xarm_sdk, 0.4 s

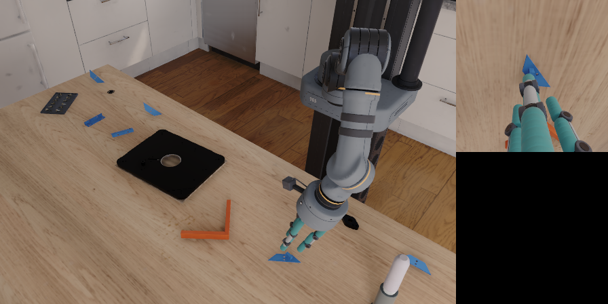R 548 192 826, 9 -30 -95, 68 72 -16, 38. Base. Camera 1124 507 1651, -56 -52 -64, -68 74 0
arm.set_servo_cartesian([547.6, 192.5, 825.7, -170.2, 15.5, 139.2])
arm.set_gripper_position(250)
base.move(0.0, 0.0, 0.0)

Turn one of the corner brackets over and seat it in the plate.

arm.set_servo_cartesian([549.2, 193.8, 813.1, -179.4, 2.3, 115.7])
